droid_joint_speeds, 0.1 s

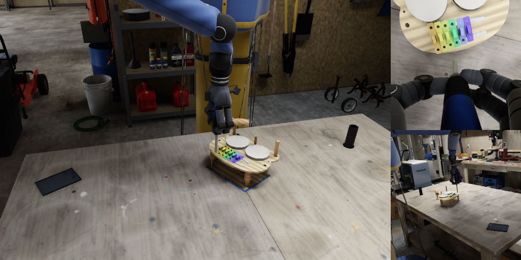R joints 86 5 -111 95 -70 -9 140, 664 140 222, 5 -2 -100, 77 64 3, 10, tips 0 -18 157, 15 15 159, -15 13 159. Torso joints 947. Base. Camera 1639 345 793, -83 -24 -50, -28 96 0

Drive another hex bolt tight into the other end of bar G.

[0.18, 0.34, -0.14, 0.22, 0.12, 0.08, 0.18, 1.00, 0.000, 0.000, 0.000, 0.000, 0.000, 0.000, 0.000, 0.000, 0.000, -0.076, 0.000, 0.000, 0.00]
